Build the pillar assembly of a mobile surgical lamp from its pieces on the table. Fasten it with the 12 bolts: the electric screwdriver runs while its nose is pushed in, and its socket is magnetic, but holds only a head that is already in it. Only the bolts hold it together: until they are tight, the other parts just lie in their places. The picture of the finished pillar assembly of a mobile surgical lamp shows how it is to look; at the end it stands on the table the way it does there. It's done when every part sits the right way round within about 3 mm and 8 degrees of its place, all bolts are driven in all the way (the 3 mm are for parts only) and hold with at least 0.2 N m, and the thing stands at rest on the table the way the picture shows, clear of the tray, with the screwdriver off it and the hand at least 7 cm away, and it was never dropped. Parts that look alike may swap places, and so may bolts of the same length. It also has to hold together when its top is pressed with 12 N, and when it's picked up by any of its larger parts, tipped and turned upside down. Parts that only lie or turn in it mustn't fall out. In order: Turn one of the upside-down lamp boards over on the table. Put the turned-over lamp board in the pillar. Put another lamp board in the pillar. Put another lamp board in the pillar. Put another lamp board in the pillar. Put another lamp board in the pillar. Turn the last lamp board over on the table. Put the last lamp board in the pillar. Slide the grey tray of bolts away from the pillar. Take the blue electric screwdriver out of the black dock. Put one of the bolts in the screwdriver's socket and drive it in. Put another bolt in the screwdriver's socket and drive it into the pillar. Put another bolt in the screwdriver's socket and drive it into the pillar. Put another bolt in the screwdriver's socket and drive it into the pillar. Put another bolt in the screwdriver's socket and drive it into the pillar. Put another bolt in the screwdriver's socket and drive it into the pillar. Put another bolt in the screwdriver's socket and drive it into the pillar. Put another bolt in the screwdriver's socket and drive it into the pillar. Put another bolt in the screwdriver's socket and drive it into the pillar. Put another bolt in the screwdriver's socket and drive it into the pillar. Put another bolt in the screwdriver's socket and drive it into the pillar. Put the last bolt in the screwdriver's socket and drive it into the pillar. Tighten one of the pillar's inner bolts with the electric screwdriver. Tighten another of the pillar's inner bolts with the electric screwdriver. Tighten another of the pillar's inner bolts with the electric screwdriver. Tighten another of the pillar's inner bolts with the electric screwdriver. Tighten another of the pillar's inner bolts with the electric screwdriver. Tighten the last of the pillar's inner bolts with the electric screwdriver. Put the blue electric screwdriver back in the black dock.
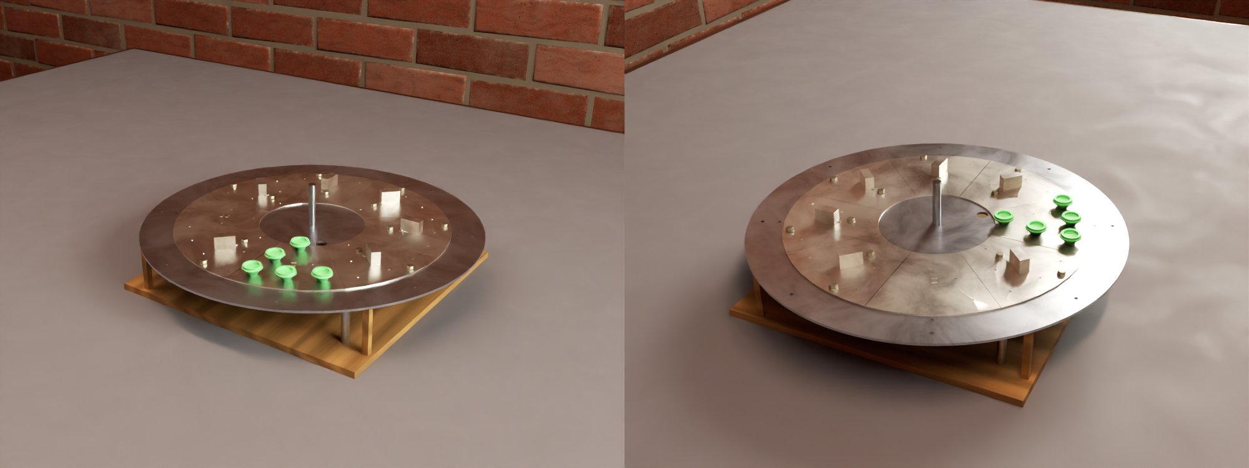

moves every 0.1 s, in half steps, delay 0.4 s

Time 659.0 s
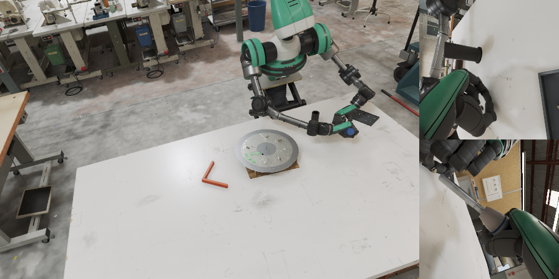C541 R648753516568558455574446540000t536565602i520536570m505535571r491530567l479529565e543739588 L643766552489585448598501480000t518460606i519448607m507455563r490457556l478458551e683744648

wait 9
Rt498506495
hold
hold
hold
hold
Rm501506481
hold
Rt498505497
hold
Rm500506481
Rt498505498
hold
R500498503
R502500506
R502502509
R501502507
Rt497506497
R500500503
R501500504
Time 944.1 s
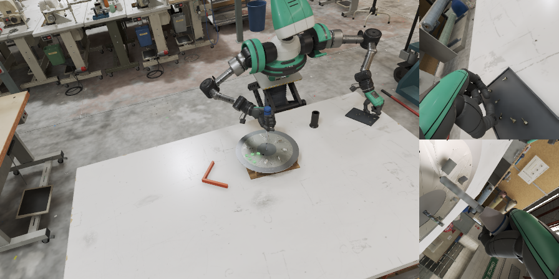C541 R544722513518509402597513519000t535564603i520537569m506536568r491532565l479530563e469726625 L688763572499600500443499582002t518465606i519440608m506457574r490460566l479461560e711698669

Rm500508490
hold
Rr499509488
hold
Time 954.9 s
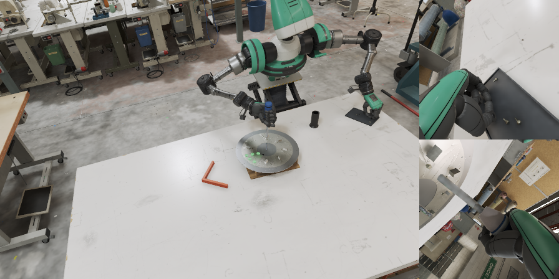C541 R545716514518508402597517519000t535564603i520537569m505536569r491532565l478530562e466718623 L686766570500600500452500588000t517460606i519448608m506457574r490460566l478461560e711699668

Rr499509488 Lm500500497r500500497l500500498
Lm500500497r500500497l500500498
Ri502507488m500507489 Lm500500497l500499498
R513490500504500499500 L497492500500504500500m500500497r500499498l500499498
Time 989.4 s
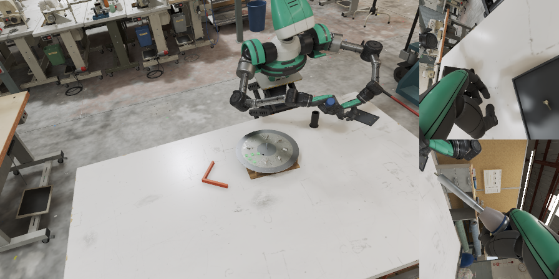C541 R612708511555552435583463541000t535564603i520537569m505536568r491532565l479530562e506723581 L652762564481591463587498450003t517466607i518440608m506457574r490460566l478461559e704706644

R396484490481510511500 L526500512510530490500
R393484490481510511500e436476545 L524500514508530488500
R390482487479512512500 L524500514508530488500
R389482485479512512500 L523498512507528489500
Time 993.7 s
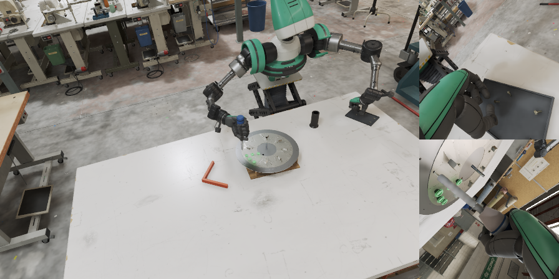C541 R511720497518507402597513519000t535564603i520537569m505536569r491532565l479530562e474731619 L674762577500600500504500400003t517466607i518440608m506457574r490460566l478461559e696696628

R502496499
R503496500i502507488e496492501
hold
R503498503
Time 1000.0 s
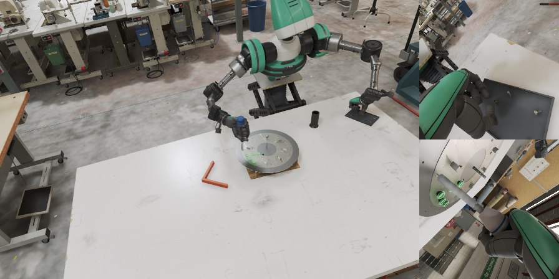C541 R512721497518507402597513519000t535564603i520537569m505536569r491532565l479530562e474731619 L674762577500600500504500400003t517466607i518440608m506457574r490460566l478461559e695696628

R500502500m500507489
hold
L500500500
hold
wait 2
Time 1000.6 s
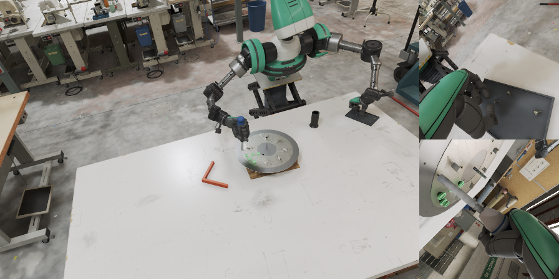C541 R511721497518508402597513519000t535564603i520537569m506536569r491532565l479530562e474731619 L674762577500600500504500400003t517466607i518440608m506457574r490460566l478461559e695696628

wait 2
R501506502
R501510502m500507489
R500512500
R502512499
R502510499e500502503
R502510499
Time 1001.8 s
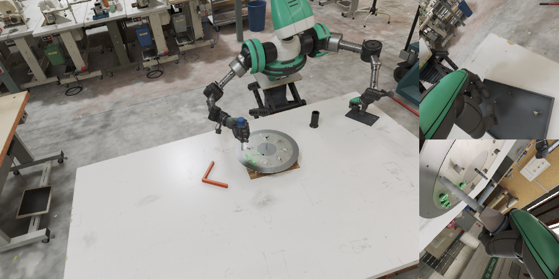C541 R512722497518508402597514519000t535564603i520537569m505536569r491532565l479530562e474731619 L674762578500600500504500400003t517466607i518440608m506457574r490460566l478461559e695696628

hold
Rl499509486
hold
Ri502507488r499509487
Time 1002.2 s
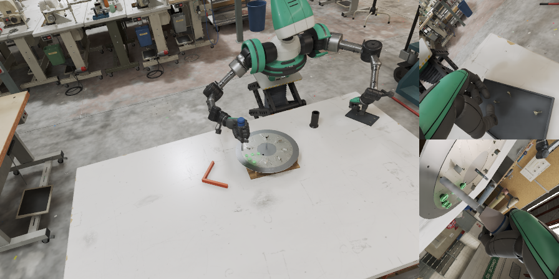C541 R512723497518509402597514519000t535564603i520537569m505536569r491532565l478530562e474731619 L674762578500600500504500400003t517466607i518440608m506457574r490460566l478461559e695696628

hold
hold
hold
R500510500i501507488l500509487
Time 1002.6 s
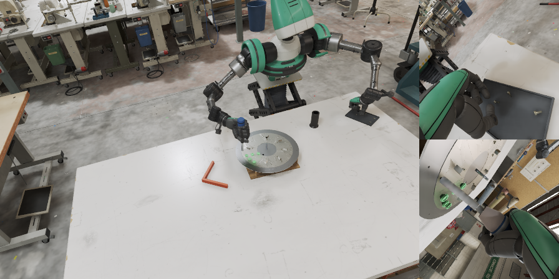C541 R512723497518509402597514519000t535564603i520537569m505536569r491532565l478530562e474731619 L674762578500600500504500400003t517466607i518440608m506457574r490460566l478461559e695696628

hold
hold
hold
R502510499
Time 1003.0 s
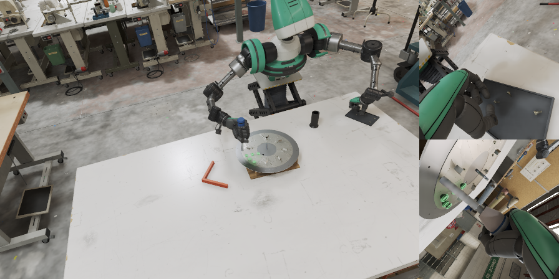C541 R512723497518509402597514519000t535564603i520537569m505536569r491532565l478530562e474731619 L674762578500600500504500400003t517466607i518440608m506457574r490460566l478461559e695696628

hold
R500510500l500509486
hold
hold
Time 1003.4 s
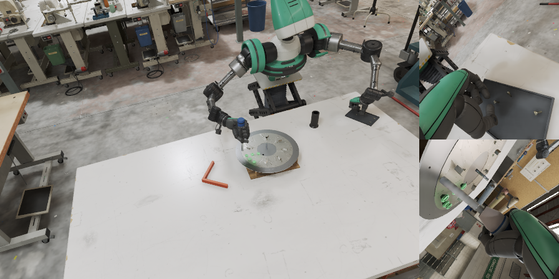C541 R512723497518509402597514519000t535564603i520537569m505536569r491532565l478530562e474731619 L674762578500600500504500400003t517466607i518440608m506457574r490460566l478461559e695696628

hold
hold
hold
Rl501510486
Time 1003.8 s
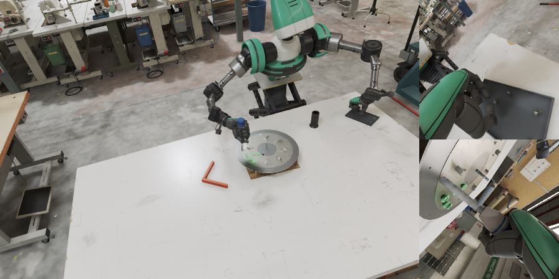C541 R512723497518509402597514519000t535564603i520537569m505536569r491532565l478530562e474731619 L674762578500600500504500400003t517466607i518440608m506457574r490460566l478461559e695696628

hold
Ri501507488
hold
Rr500509487
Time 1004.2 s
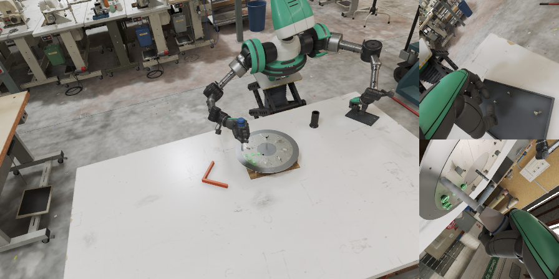C541 R512723497519509402597514520000t535564603i520537569m505536569r491532565l478530562e474731619 L674762578500600500504500400003t517466607i518440608m506457574r490460566l478461559e695696628

hold
Rl500509486
hold
hold
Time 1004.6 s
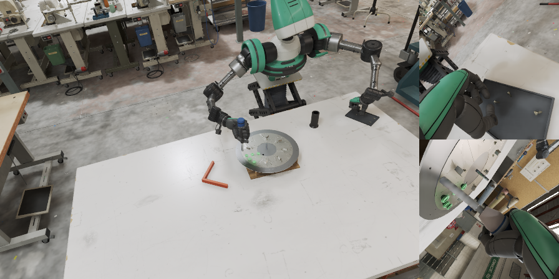C541 R512723497518509402597514520000t535564603i520537569m505536569r491532565l479530562e474731619 L674762578500600500504500400003t517466607i518440608m506457574r490460566l478461559e695696628

R502508499497500500500
R513502503496500511500
R526496510494500524500
R536500512491500530500l500509487
R536504512491500530500e479470507
R526506510494500524500r499509487
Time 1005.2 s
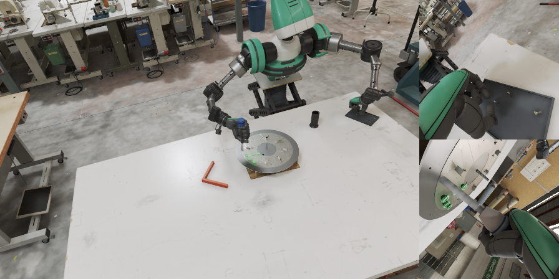C541 R512723497518509402597515520000t535564603i520537569m505536569r491532565l479530562e474731619 L674762578500600500504500400003t517466607i518440608m506457574r490460566l478461559e695696628

R515504506497500513500
R507500502499500506500
R500496500501500502500
R486486499503500487500
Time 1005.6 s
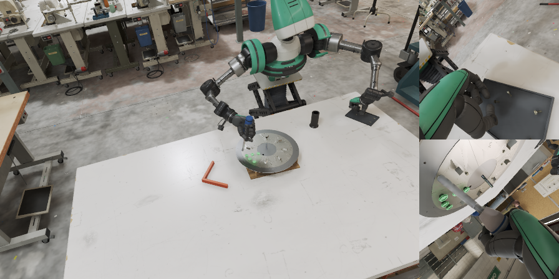C541 R519723499517507402591536518000t535564603i520537569m505536569r491532565l479530562e470725620 L674762577500600500504500400003t517466607i518440608m506457574r490460566l478461559e696696628

R472474497505500475500
R465466495506500469500l499509487
R468468496509500470500i500507488l500509487e511512494
R479480497506500479500
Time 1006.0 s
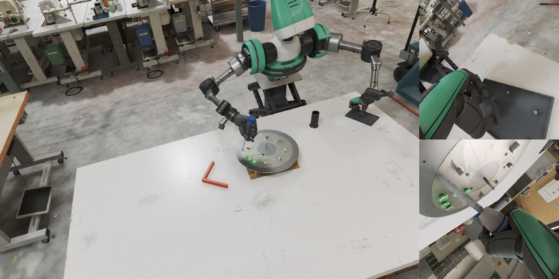C541 R519723499517508402590539518000t535564603i520537569m506536569r491532565l479530562e469723620 L674762577500600500504500400003t517466607i518440608m506457574r490460566l478461559e696696628

R492492499l500509487
hold
hold
Ri501507488
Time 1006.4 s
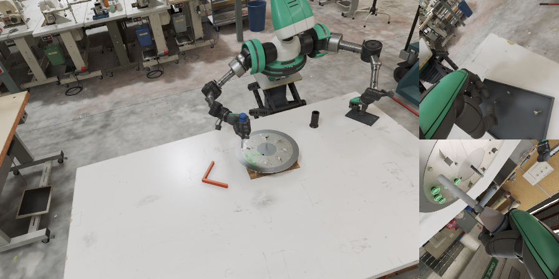C541 R513717498519508402597517520000t535564603i520537569m506536569r491532565l479530562e472728619 L674762577500600500504500400003t517466607i518440608m506457574r490460566l478461559e696696628

hold
hold
hold
Rr498508486
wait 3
Rr499509488
hold
hold
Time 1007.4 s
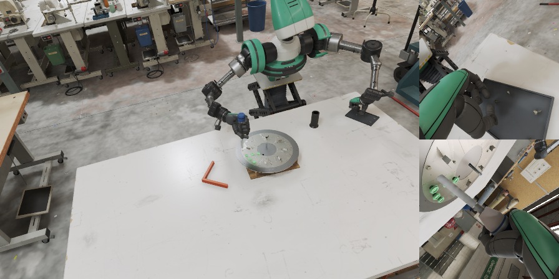C541 R512717498519508402597516520000t535564603i520537569m506536569r491531564l479530562e472728619 L674762577500600500504500400003t517466607i518440608m506457574r490460566l478461559e696696628

Rr499510489
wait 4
L507502502500508500500
Ri502507488r499510489 L514508504500518500500
L512512505500518500500
L507514505500512500500
Rr499510490 L504512502
L501510502500502500500
L500506500
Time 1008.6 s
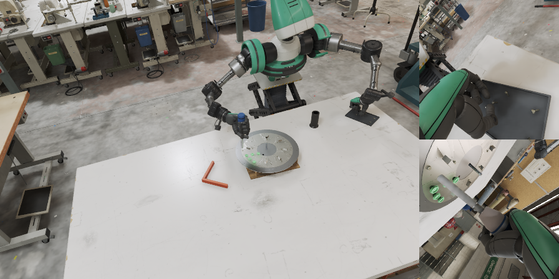C541 R512717498519508402597516520000t535564603i520537569m506536569r491531564l479530562e472728619 L676764578499600500495500400003t517466607i518440608m506457574r490460566l478461559e696697628

Ri501507488
hold
hold
hold
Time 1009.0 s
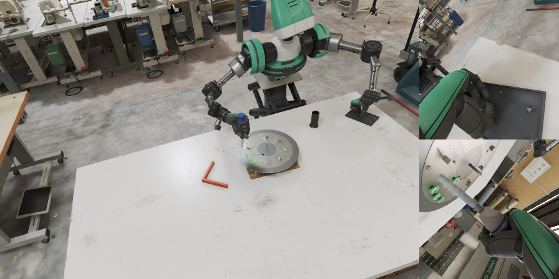C541 R512717498519508402597516520000t535564603i520537569m506536569r491531564l479530562e472728619 L677766578499600500491500400003t517466607i518440608m506457574r490460566l478461559e696698628

Rm499507489 Lt501499499
hold
Li500501500
Ri500507487m500507489 Lt500496500i501505500
hold
Li501505500
Lt500498500i500505500
hold
Rl500509486 Lt500497500
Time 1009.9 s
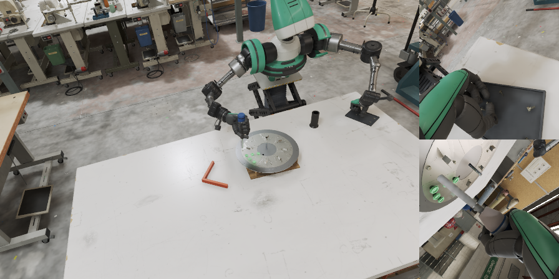C541 R512717498519508402597516520000t535564603i520537569m505536569r491531564l479530562e472728619 L676766578499600500492500400000t518464606i518442608m506457574r490460566l478461559e696698628

Rr498510490 Lt500496500
Ri501506487 Lt500500499
Rm501507489 Lt500498498i501503498m500500499r500500499l501500499
Lt500496497i501506497m500500497r500500497l501500497
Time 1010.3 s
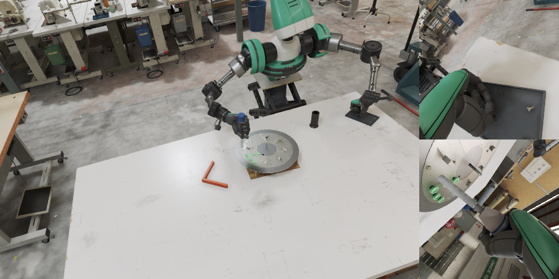C541 R512717498519508402597516520000t535564603i520537569m505536569r491531564l479530562e472728619 L676766578500600500492500400000t518461606i519448608m506457574r490460566l478461559e696698628

Rr499510490 Lt500494497i501506496m500500497
Lm500500497r500500497l501500497
Lt501495497m500500497r500500497
Lm500500497l500500498
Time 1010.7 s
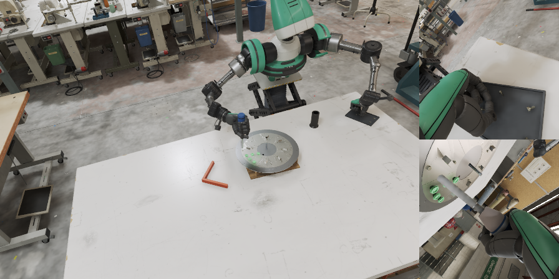C541 R512717498519508402597516520000t535564603i520537569m506536569r491531564l478530562e472728619 L676766578499600500492500400000t518461606i519448608m506457573r490460565l479461559e696698628

Rm500507489 Lm500500497r500500497l500500498
Lm500500497l500500498
Lm500500497r500499497l500499498
Lm500500497
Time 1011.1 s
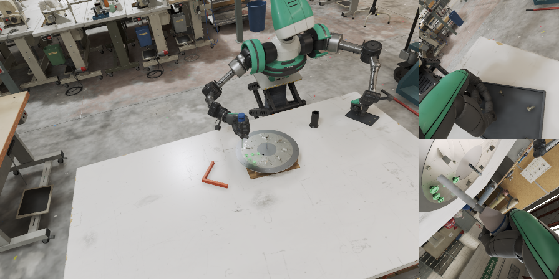C541 R512717498519508402597516520000t535564603i520537569m506536569r491532564l479530562e472728619 L677766578500600500492500400000t518461606i519448608m507457570r490460562l479461556e696698628

Ri501507488 Lm500499498l500499499
Lr500499499l500499499
R510486502 L500496500m500499499
R525470505504498499500 L498488501m500499499r500499499l500499499
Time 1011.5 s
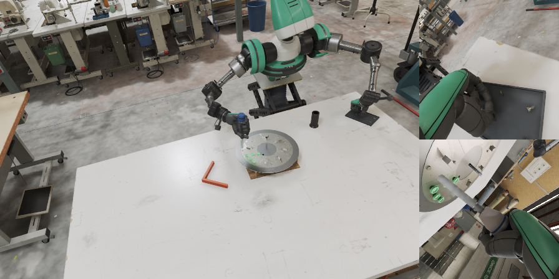C541 R512717498519508402597516520000t535564603i520537569m506536569r491532564l479530562e472728619 L676766578499600500492500400000t518461606i519448608m507457566r490460559l479460553e696698628

R546462509510496497500e485466489 L497482500498494501500r500499499
R569462511515494493500 L493482495498488504500
R584474511519492492500e491458476 L488488492499482508500r499499499
R594494507522490489500r499510490 L484494493498478510500r499499499
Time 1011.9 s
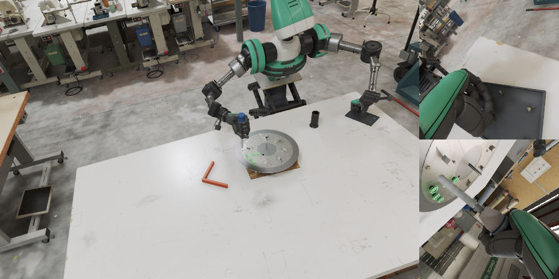C541 R513716498519508402597516520000t535564603i520537569m506536569r491532564l479530562e472728619 L676766578499600500492500400000t518461606i519448608m507456563r490459557l478459552e696698628

R599512506524488488500i502506487 L481498493498474510500
R602518507524488488500e521498459 L481500490496472511500
R602520507525488490500 L481498487496470511500
R603522508525488490500 L480498488497468513500
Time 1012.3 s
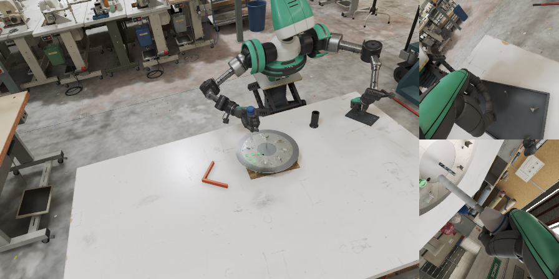C541 R529710499524518405596509526000t535564603i520537569m506536569r491532564l479530562e470719613 L674763577496600499502499400000t518461606i519448608m507455563r490458556l478458551e696697628

R604524507524488488500 L477500488496468514500e506502508
R604522507525488487500 L478500489495470512500
R603520505527488488500i501507487 L478498489493470511500
R603520505525488490500e560518456 L475498489495470512500
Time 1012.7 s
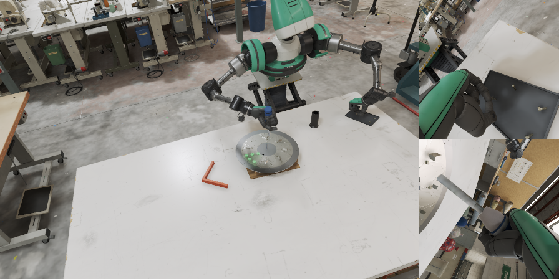C541 R551714501533532411594495533000t535564603i520537569m506536569r491532564l479530562e476720604 L670762574489599495523498403000t518461606i519448608m507455563r490457556l478458551e696699629

R604522507524488488500 L477498488493468511500
R603522508524488488500 L478498489493468511500i501506496
R603524511524488488500m499507489 L477500491493470511500
R605520511524488488500i500507487e570512468 L478500489492470509500
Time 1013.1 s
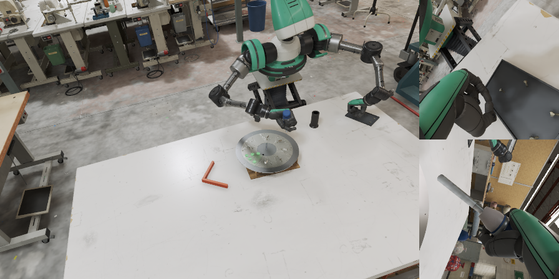C541 R573720502544544421590480539000t535564603i520537569m506536569r491532564l479530562e488726594 L664763571482598488545497411000t518461606i519448608m507455563r490457556l478458551e698700632

R605522511525490490500 L475500489490470510500
R600524511522490489500m500507489 L475500489489468509500
R596532516519492492500 L475500489491468508500
R594536523515494493500 L477498488491470508500
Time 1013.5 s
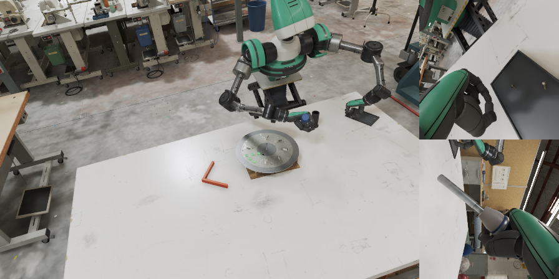C541 R596726504554552434584465542000t535564603i520537569m505536569r491532564l479530562e503730587 L659762568479596479565498424000t518461606i519448608m507455563r490457556l478458551e701701636

R592542530512494493500e558516498 L475498489489470509500e513498528
R588544534509496495500 L475500492488470507500
R583542535507496496500 L475498492489470506500
R579542533507496496500 L478498492489472506500
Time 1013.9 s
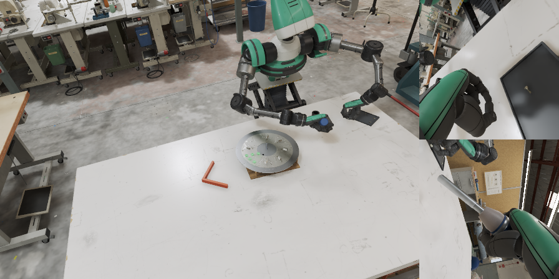C541 R617732507562557446579453541000t535564603i520537569m505536569r491532564l478530562e519733583 L654763565480593468581498441000t518461606i519448608m507455563r490457556l478458551e703703642

R573538528507498496500 L480500491489474506500
R563534523506498498500i501506487 L482500491491476505500
R548528523504498499500 L485502494494480505500
R533526527 L485506497494484505500
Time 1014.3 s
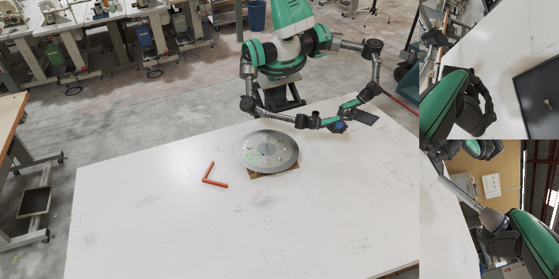C541 R636742514566558452575448540000t535564603i520537569m505536569r491532564l478530562e531736584 L649762562484589457592498461000t518461606i519448608m507455563r490457556l478458551e706703647

R518522532m501507489 L487510497494490502500
R510516531 L494510499t500495498
R504508520e490506503 L498508501498498501500
Lt501495498
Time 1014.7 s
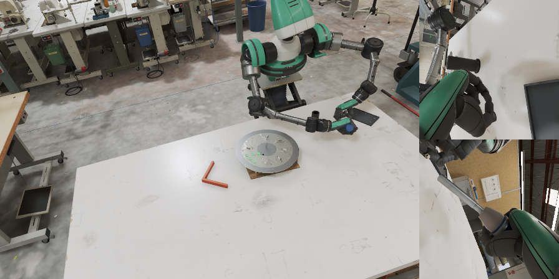C541 R648750519568558455573444539000t535564603i520537569m505536569r491531564l478530562e539739587 L646763560488586450597500477000t518461606i519448608m507455563r490457556l478458551e707704650

R498498501m500507489 L500500500
hold
hold
hold
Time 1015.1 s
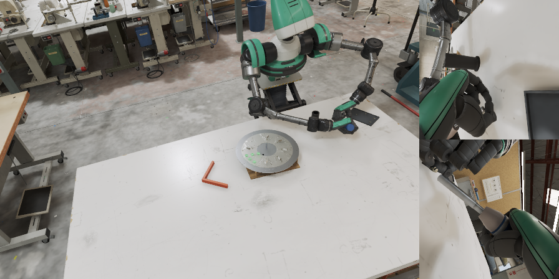C541 R650753524568558455574445539000t535564603i520537569m506536569r491531564l479530562e538741588 L644765560489585448598500480000t518461606i519448608m507455563r490457556l478458551e707704650

L498502501
L498504501
L498506501
hold
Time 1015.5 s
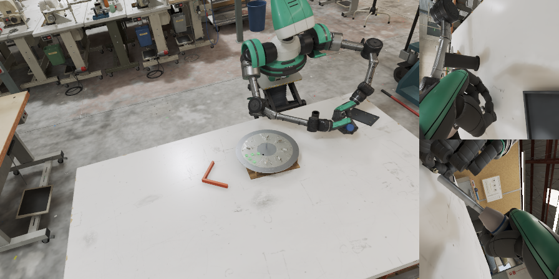C541 R650753524568558455573445539000t535564603i520537569m506536569r491531564l479530562e538741588 L644765559489585448598501480000t518461606i519448608m507455563r490457556l478458551e707704650

L500502500
hold
hold
Rl500509485
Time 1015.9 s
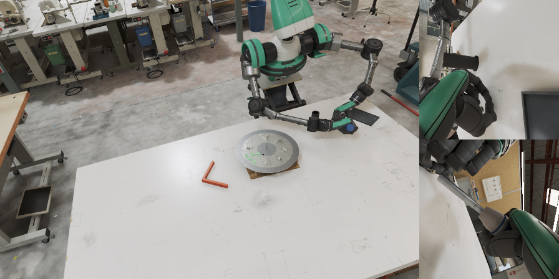C541 R650753524568558455573445539000t535564603i520537569m506536569r491531564l479530562e538741588 L644766559489585448598501481000t518461606i519448608m507455563r490457556l478458551e707705650

Ri501507488
hold
hold
Rm499507489
hold
hold
Lt500496498i501507496
Rm500507489
hold
hold
Rl500509486
hold
hold
Ri501506487
hold
Rm501507489
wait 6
Rm500507489
hold
hold
hold
hold
hold
R500500503
R497502505
R496502508m499507489
hold
R499502506
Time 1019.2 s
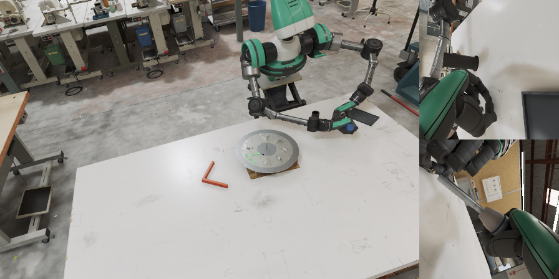C541 R650753524568558455573445539000t535564603i520537569m506536569r491531564l479530562e538741588 L644766559489585448598501480000t518461606i519448608m507455563r490457556l478458551e707705650

hold
R501502504
R501500504
R502502506m500507488 Li502506495
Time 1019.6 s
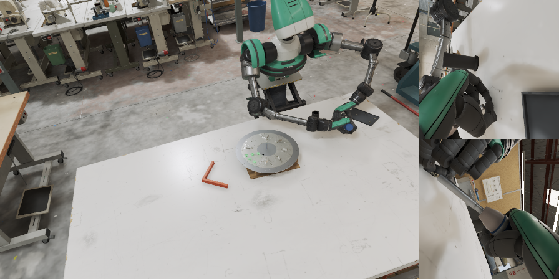C541 R650754525568558455573445539000t535564603i520537569m505536569r491532564l479530562e537742589 L644766559489585448598501480000t518461606i519448608m507455563r490457556l478458551e707705650

R501502507
R502504509
R504504507 Li499506497
R506504508501500502500m501507489 Lt500497499i498501501m500500501r500500501
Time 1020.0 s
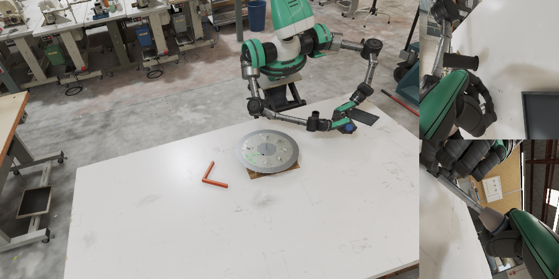C541 R650755526568558455573445539000t535564603i520537569m505536569r491531564l478530562e536742589 L644766559489585448598501480000t518461606i519448607m507455563r490457556l478458551e707705650

R506506508 Lm500501502r500500502l501501502
R506504508i501507488 Lm500501503r500501502
R505504506 Lr500501502l501501502
R504504507 Lt501496498m500500502
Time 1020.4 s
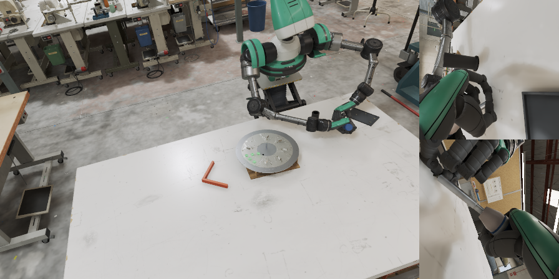C541 R650755527568559456573445540000t535564603i520537569m505536569r491531564l478530562e536742590 L644766560489585448598501481000t518461606i522451606m507455563r490457556l478458551e707705650

R501504507 Lr500500501l500500501
R500502503l501509486
R502498499l500509486
R502494499
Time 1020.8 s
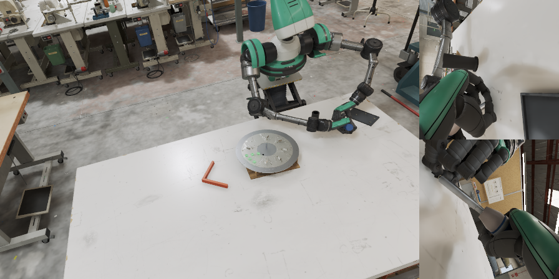C541 R650756527568559457573445540000t535564603i520537569m506536569r491531564l478530562e537742589 L644766560489585448598501480000t517461606i520450606m507456566r490459559l479460553e707705651

R500492497
R497492497m500507488
R496492495
Ri500507488 Lt500496498i500502499
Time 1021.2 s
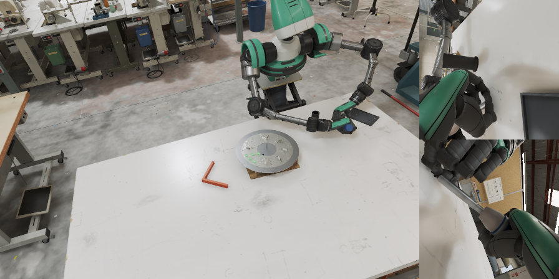C541 R650756527568559457573445540000t535564603i520537569m506536569r491531564l479530562e537742589 L644766560489585448598501480000t518461606i520450606m507456567r490458559l478460554e707705651

Lt500496498i500503499
L500504500t500495498m500500499r500499499l500500499
L500502500i501504498m500500498r500499498l500499498
Lt501494498m500500497r500499498
